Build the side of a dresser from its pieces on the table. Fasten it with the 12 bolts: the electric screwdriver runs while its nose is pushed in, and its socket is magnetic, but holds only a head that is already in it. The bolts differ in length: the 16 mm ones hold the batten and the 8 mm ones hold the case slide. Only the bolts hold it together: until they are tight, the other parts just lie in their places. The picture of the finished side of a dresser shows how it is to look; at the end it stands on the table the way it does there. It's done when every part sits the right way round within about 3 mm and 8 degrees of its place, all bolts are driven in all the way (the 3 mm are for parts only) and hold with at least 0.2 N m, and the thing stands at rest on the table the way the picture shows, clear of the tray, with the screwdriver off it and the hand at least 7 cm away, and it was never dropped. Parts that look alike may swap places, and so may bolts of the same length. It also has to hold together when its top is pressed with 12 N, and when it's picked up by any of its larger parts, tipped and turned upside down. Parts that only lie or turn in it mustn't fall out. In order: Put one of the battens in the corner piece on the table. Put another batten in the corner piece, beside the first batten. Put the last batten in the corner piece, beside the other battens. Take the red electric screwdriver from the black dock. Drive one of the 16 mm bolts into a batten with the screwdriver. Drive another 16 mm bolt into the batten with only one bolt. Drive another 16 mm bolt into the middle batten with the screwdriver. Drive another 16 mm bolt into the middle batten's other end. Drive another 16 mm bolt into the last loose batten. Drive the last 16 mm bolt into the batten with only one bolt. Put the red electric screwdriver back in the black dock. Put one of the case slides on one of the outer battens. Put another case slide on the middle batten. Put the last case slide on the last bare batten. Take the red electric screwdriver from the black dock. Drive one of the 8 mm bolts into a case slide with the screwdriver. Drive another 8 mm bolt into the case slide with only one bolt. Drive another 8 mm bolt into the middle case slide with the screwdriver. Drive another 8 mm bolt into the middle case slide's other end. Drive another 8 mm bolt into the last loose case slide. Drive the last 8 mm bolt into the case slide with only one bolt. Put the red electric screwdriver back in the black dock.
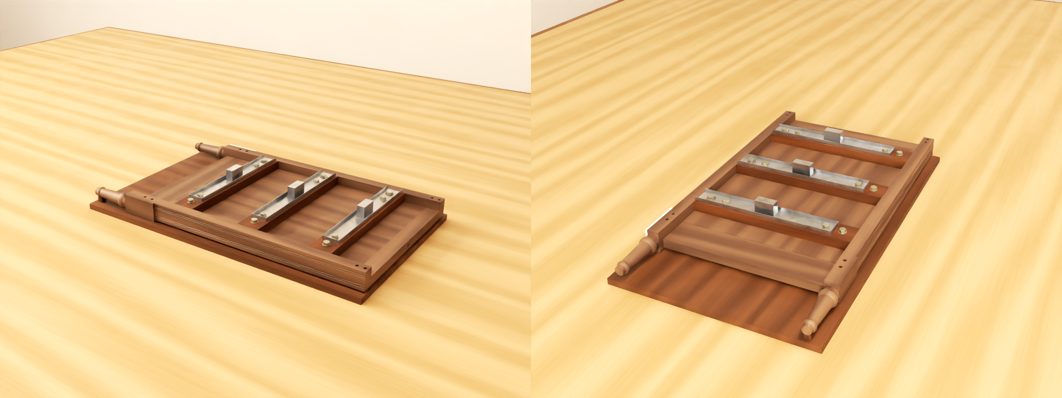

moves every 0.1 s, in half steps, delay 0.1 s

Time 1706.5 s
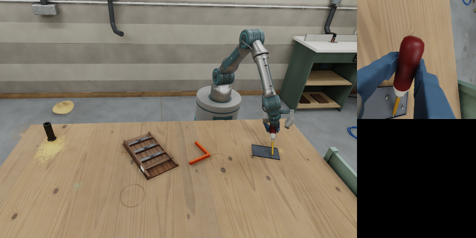C534 R650707523541587527588469464032e601589575

hold
hold
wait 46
R497496499499502498500
R498496497
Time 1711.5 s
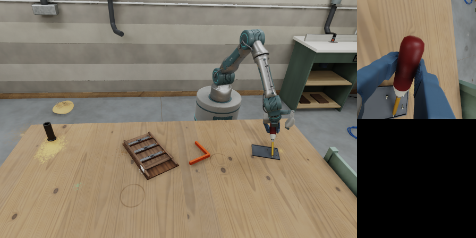C534 R650707523541587527588469463032e601589575

R498498497501502497500
R496498498
hold
R497496499
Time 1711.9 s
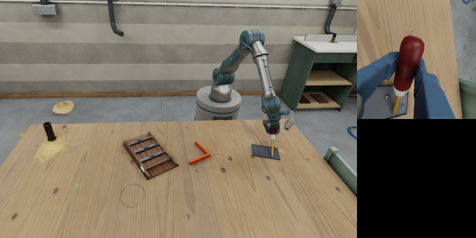C534 R649707522543586526587468462032e601590575

R499496498
R498496497
hold
R496496498499500503500
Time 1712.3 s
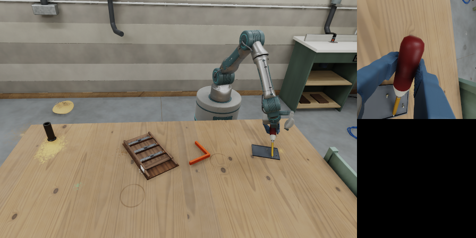C534 R649707521543586526587468462032e601590574

R496498501502494511500
R497500502504490517500
R498502504504488521500
R498500504504490514500
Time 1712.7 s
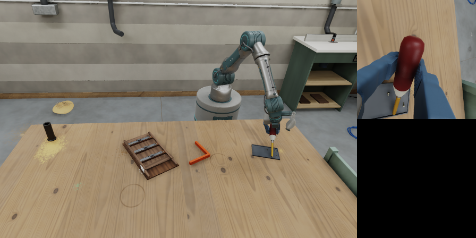C534 R649708521534589529591476466032e604591573

R499496503501500497500
R500492500497510479500
R502490499494516471500
R502490496496518472500
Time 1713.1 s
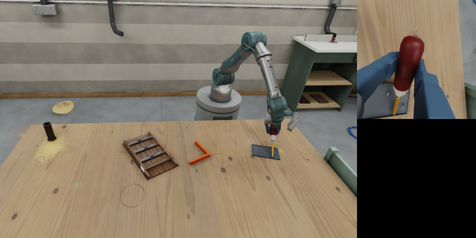C534 R649707521539588528589471465032e601590574

R502490496495516474500
R500492497497512480500
R497496503502502499500
R495502507506490519500
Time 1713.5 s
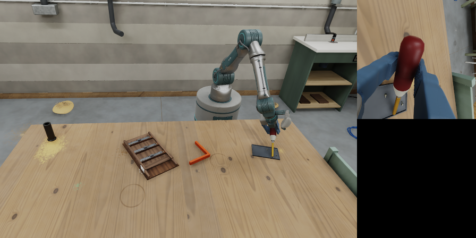C534 R650706520555581520580457458032e598589575

R498504507506484529500
R497504505505484526500
R496498505503490515500
hold
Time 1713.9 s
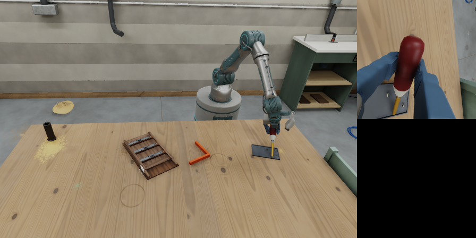C534 R649708521537588528590473465032e602591574

R499494505
R500492507
R502486511
R501482509
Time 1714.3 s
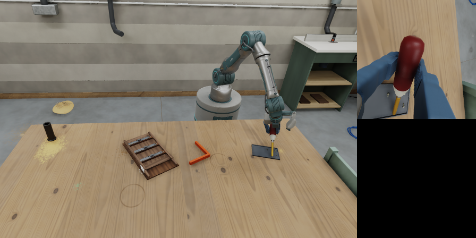C534 R649707522537588529590474465032e602590575

R500480507
R499482505
R498486504
hold
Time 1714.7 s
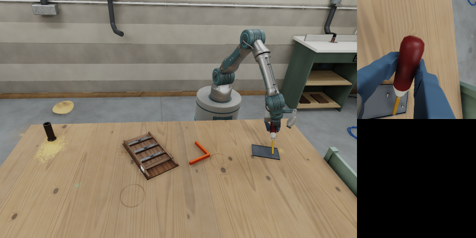C534 R649704523537588529590474465032e602589576

hold
hold
hold
hold
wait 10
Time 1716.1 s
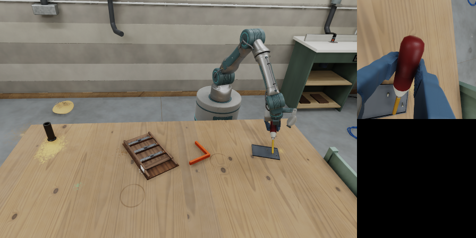C534 R649704523537588529590474465032e602588577

hold
hold
hold
hold
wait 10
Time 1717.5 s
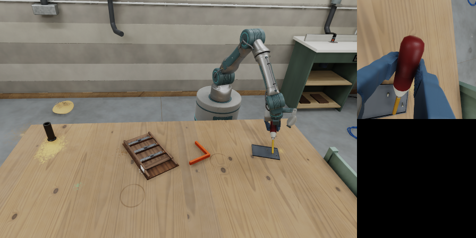C534 R649704523537588529590474465032e602588577

hold
hold
hold
hold
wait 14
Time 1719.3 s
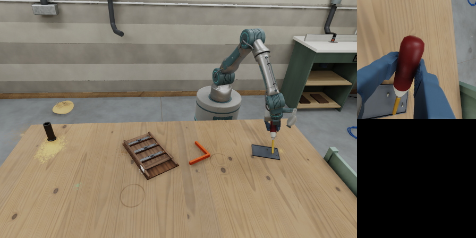C534 R649704523537588529590474465032e602588577

hold
hold
hold
hold
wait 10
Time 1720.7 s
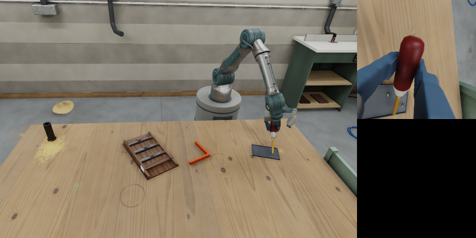C534 R649704523537588529590474465032e602588577

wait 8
R497492502
R491478501500502500500
R482460497502510499500
R476448487506524494500
R469446477508538490500
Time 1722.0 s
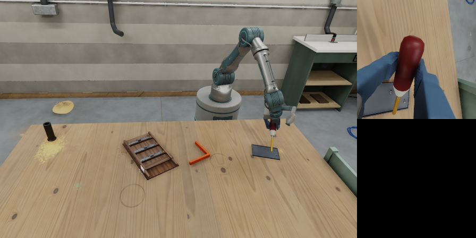C534 R647697522541587527586473457032e599586579

R455444468510544486500
R442446465508548485500
R429450463508548486500
R422454462509544486500
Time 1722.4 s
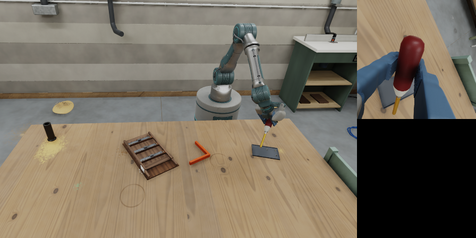C534 R637688516556581518567469432032e591583582

R416456460507542486500
R412458461506540485500
R409460463507540486500
R407464464505538487500
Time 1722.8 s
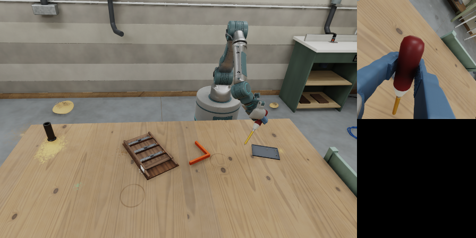C534 R617679506569572501535468412032e579581586

R404466466504536487500
R401468467503536486500
R402472468504536487500
R403476469503534486500
